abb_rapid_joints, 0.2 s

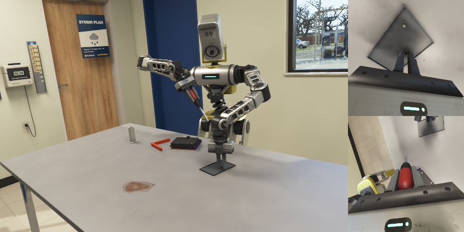R joints 116 32 -103 114 121 -55 4, 360 14 295, -4 50 -86, 93 -29 -21, 30. L joints 76 30 -99 59 88 -70 -141, 553 239 16, 0 0 -100, -17 99 0, 11. Torso joints 395. Base. Camera 1635 713 549, -81 -54 -23, -53 84 -9
T_ROB_R: MoveAbsJ [116.4,32.5,-102.6,113.6,121.2,-54.8,4.1], vmax, fine, tool0;
T_ROB_R: g_MoveTo 30.4;
T_ROB_L: MoveAbsJ [76.2,30.4,-98.9,58.8,88.0,-70.4,-140.6], vmax, fine, tool0;
T_ROB_L: g_MoveTo 11.2;
Set_torso [395.4];
Set_base [0.0,0.0,0.0];

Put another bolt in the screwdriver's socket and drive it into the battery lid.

T_ROB_R: MoveAbsJ [116.4,32.5,-102.5,113.6,121.2,-54.8,4.0], vmax, fine, tool0;
T_ROB_R: g_MoveTo 0.0;
T_ROB_L: MoveAbsJ [76.0,29.8,-98.8,57.6,88.0,-70.4,-141.2], vmax, fine, tool0;
Set_base [-0.2,0.0,0.0];
